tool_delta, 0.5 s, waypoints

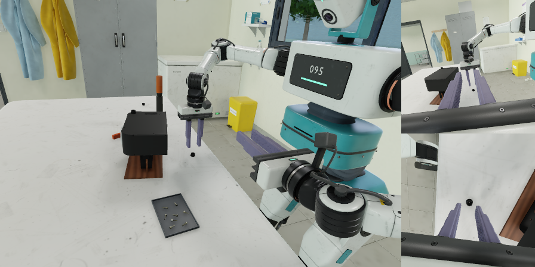R -1 442 872, 1 100 1, -94 1 -35, 34. L 130 234 515, -35 0 94, 94 -1 35, 30. Base. Camera 1257, 3 41 91, 100 -6 0

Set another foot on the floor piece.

R504503540500500500500 L501500500500500500500
